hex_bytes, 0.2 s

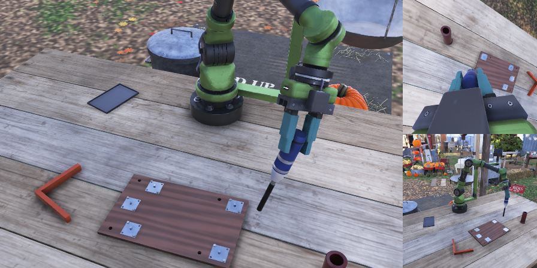R 174 497 563, -19 88 -43, -94 -30 -19, 34. Camera 1502, -1 64 77, 100 1 0

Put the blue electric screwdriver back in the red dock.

9AD83A77E92B85D824FEB
